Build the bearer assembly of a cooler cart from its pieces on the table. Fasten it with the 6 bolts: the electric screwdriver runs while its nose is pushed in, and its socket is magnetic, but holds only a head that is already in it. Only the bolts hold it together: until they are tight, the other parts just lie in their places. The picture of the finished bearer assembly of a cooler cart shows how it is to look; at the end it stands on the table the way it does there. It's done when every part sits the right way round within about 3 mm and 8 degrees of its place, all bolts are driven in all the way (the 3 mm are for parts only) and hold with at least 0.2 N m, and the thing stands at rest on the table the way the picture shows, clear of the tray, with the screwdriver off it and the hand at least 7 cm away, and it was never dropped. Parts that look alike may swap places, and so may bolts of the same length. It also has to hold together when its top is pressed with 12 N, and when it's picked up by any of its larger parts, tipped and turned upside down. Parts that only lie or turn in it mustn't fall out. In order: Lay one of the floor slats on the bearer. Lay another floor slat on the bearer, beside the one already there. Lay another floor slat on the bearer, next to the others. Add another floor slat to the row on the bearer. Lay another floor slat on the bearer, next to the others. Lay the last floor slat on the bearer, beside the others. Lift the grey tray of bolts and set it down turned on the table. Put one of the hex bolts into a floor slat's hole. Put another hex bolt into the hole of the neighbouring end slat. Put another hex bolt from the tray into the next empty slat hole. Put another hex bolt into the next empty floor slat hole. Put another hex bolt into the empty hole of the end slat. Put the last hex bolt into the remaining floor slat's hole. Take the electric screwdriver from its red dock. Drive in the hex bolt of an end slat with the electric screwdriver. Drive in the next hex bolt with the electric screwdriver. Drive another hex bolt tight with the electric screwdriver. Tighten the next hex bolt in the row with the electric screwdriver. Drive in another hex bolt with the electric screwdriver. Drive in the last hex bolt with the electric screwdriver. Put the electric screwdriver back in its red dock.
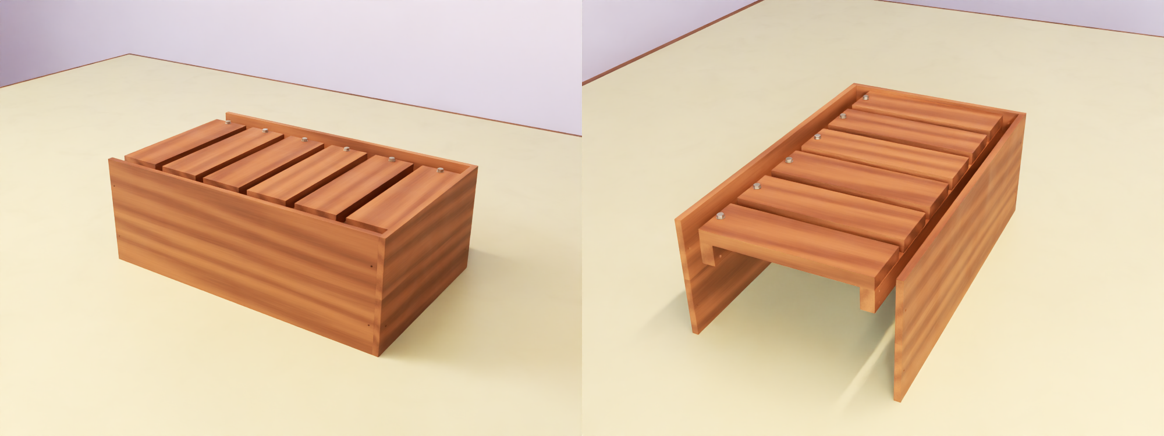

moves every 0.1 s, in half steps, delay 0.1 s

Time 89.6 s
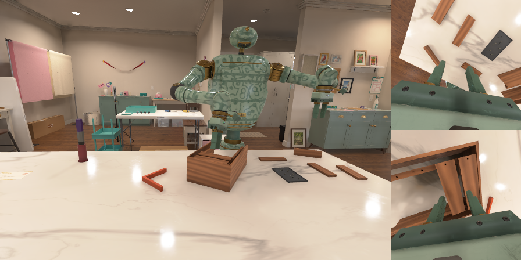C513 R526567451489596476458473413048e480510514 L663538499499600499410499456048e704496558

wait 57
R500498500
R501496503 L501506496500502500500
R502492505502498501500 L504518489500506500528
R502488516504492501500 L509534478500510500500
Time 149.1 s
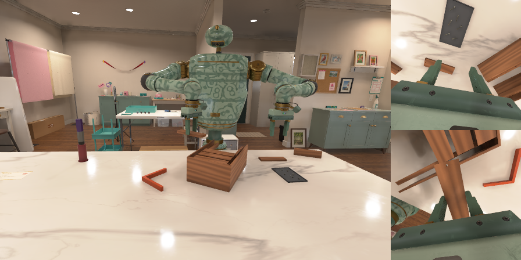C513 R511559479500600500447499415043e446498516 L619559491499600499404499473064e668500539

B495521565
B496518558
B496514546
B497510530
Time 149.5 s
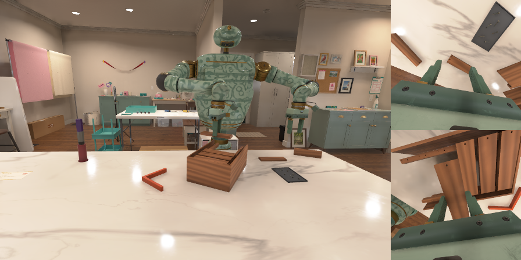C513 R537559477499600499461499408043e467498503 L641560505499600499409499458064e683500562

B499505514
hold
hold
hold
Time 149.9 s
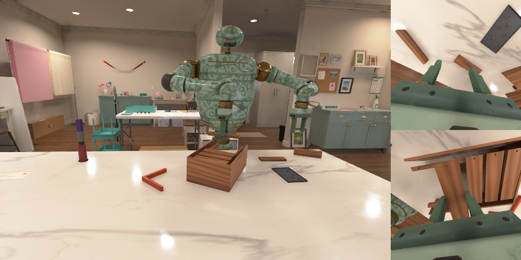C513 R538559476500600499462499407043e471498501 L642559507499600499410499456064e685500566

hold
hold
hold
hold
